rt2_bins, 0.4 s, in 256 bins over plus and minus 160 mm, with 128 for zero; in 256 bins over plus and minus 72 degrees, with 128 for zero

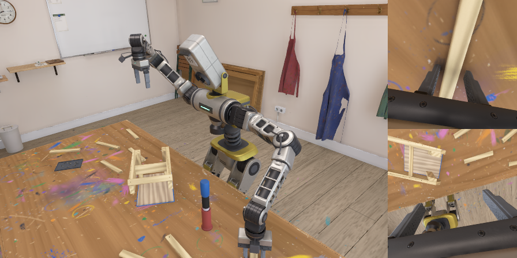R 348 -205 496, 0 0 -100, 0 -100 0, 110. L 350 603 15, 0 0 -100, -71 71 0, 46. Base. Camera 879 1106 868, -48 -77 -42, -83 55 -6

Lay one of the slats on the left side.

0 128 128 128 128 128 128 0 128 128 127 128 128 128 255 128 128 128
